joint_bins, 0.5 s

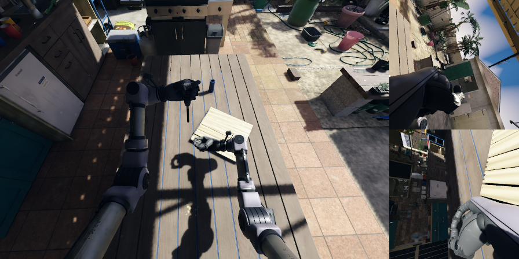R joints 20 -2 75 76 -84 43, 509 4 909, -39 90 21, 69 43 -58, 0, tips 16 41 108, 21 52 109, 5 44 67, -12 41 59, -27 39 53. L joints 47 -3 73 95 -86 50, 597 -18 1206, -57 -76 32, -74 64 20, 0, tips 36 -61 104, 21 -36 70, 5 -35 69, -11 -31 64, -26 -32 58. Torso joints 550. Base. Head 0 60. Camera 226 0 1566, 50 0 -87, 0 -100 0

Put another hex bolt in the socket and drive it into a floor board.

152 120 110 114 126 146 0 128 128 128 128 128 128 128 128 128 128 128 128 128 128 128 148 127 42 158 80 70 0 128 128 128 128 128 128 128 128 128 128 128 128 128 128 128 128 128 128 128 128 128
